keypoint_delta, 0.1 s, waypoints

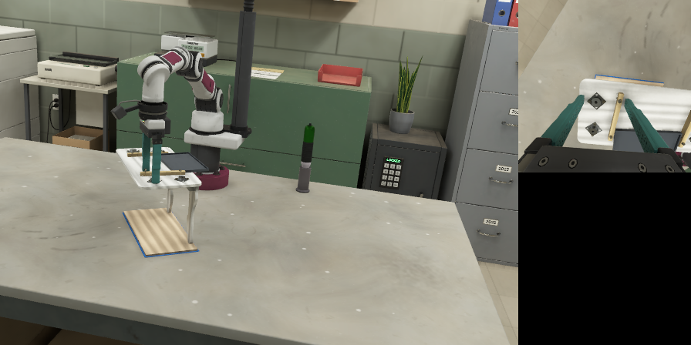R -222 460 1299, 0 100 1, -43 0 90, 76. Camera 669, 3 32 95, 100 -9 0

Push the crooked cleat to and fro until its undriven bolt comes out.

R500488500499501500500500500
